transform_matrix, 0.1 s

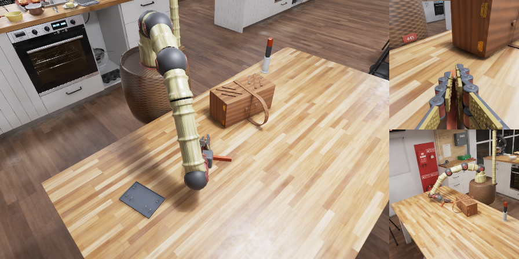R 521 -117 795, -60 75 -26, 78 63 0, 6. Base. Camera 1090 -685 1587, -55 49 -67, 68 73 -2
matrix: -0.168 0.780 -0.603 0.521 0.205 0.625 0.753 -0.117 0.964 0.003 -0.265 0.795; gripper: 0.006
base: 0.000 0.000 0.000

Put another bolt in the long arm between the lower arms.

matrix: -0.170 0.780 -0.602 0.520 0.207 0.625 0.752 -0.117 0.963 0.003 -0.268 0.807; gripper: 0.000
